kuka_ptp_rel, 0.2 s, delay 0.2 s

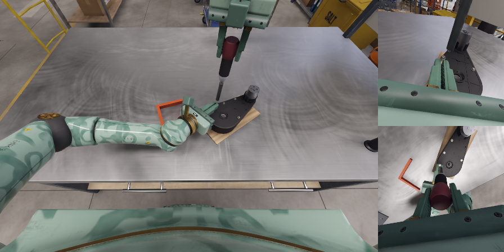R joints 114 26 -86 93 -120 124 46, 498 -98 1060, -1 0 -100, -34 -94 0, 34. L joints 65 22 -99 105 -20 -51 -73, 499 -91 849, 69 -70 -20, -71 -70 1, 4. Torso joints 265. Base. Head 0 60. Camera 164 0 1282, 50 0 -87, 0 -100 0

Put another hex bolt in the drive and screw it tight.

R: PTP_REL {A1 -0.02, A2 -0.02, A3 -0.03, A4 -0.10, A5 -0.01, A6 -0.03, A7 -0.06}
R: GRIP(24.7)
L: GRIP(5.9)
